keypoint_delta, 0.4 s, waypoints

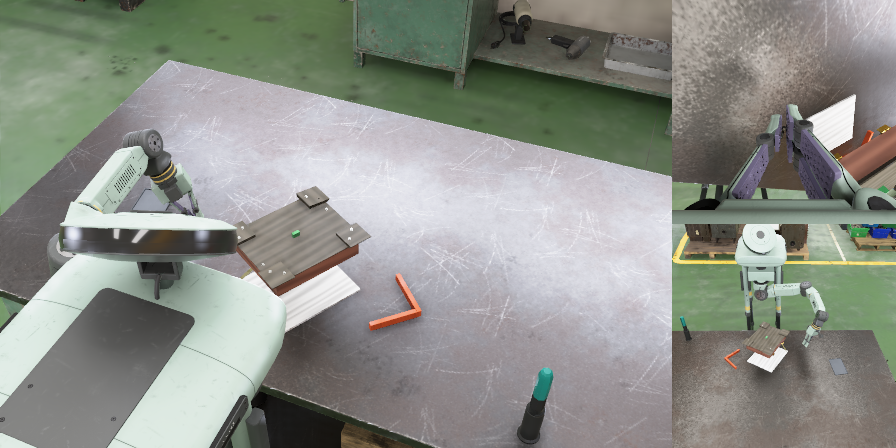R -366 1313 1407, 38 92 -3, 89 -36 28, 5. Base. Camera 1448, -1 69 73, 100 1 0

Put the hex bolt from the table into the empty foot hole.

R539454507566468502551461481
